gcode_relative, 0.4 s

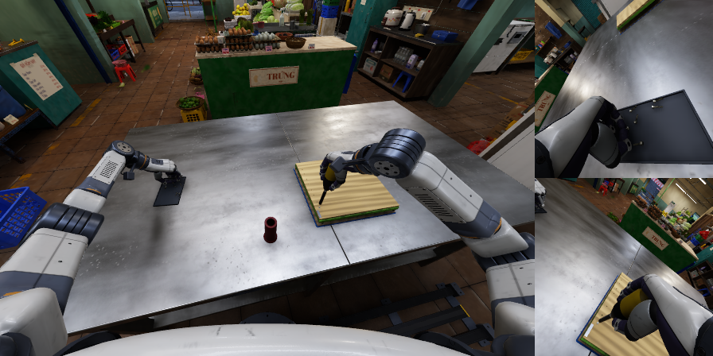R 484 -186 190, 1 5 -100, 97 26 3, 27, tips 16 24 124, 24 65 125, 6 67 125, -10 43 56, -22 42 51. L 640 413 0, 0 -1 -100, -44 90 -1, 0, tips 18 -40 105, 19 -53 107, 6 -44 65, -10 -42 57, -22 -41 52. Base. Head 0 48. Camera 130 0 597, 67 0 -74, 0 -100 0

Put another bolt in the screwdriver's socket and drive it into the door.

T1 G91 G1 X0.0 Y0.0 Z0.0 A0.0 B0.0 C0.0 S11.7
T2 G91 G1 X-0.2 Y0.8 Z20.0 A0.0 B0.0 C0.0 S0.5
T2 M100 (thumb) 0.0 -1.1 -0.2
T2 M100 (index) 0.9 1.3 -0.2
